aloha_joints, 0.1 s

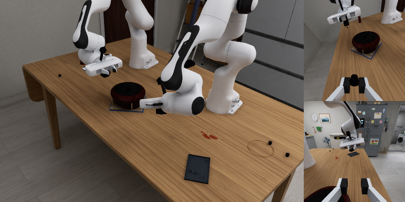R joints -8 24 29 128 101 71 27, 530 -1 227, 0 100 -1, 100 0 0, 24. L joints -25 14 12 136 65 75 17, 511 294 185, 0 -92 -38, -97 10 -23, 15. Camera 1236 1090 859, -57 -63 -53, -75 66 3
[-0.442, 0.236, 0.214, 2.380, 1.141, 1.315, 0.300, 0.19, -0.140, 0.425, 0.509, 2.234, 1.767, 1.236, 0.469, 0.30]

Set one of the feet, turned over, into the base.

[-0.411, 0.279, 0.264, 2.362, 1.274, 1.371, 0.358, 0.13, -0.122, 0.435, 0.519, 2.222, 1.785, 1.216, 0.464, 0.30]
